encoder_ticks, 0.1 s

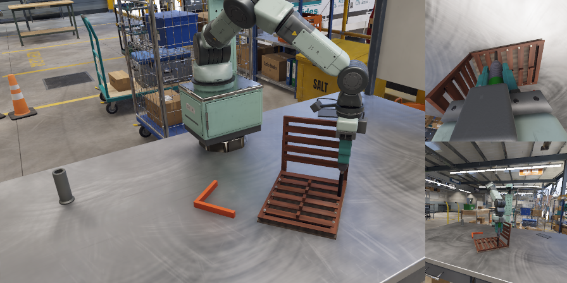R joints 13 57 41 87 -43 52 3, 543 85 156, 1 1 -100, 62 -78 0, 30. Camera 1164 -625 656, -80 40 -44, 47 88 -6
2198,2697,2509,3037,1557,2638,2083,30

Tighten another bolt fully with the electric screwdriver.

2199,2697,2508,3039,1556,2633,2085,0
